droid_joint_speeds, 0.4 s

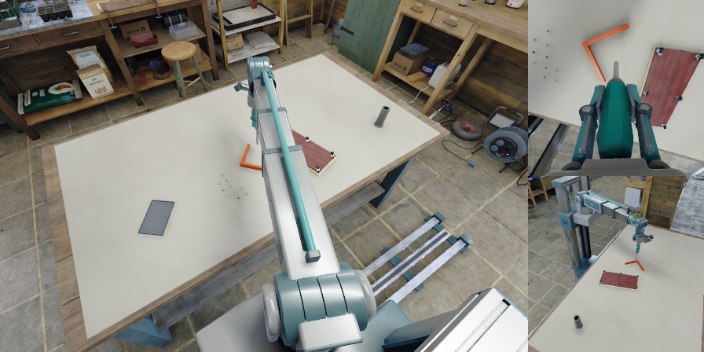R joints 24 93 125 125 1 -92 -48, 705 -280 219, 2 2 -100, 42 -91 -1, 28. Torso joints 680. Base. Camera 18 130 902, 51 -33 -79, -54 -84 0

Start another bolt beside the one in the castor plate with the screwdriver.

[0.15, -0.08, 0.062, 0.062, 0.03, 0.10, 0.13, 1.00, 0.000, 0.000, 0.000, 0.000]
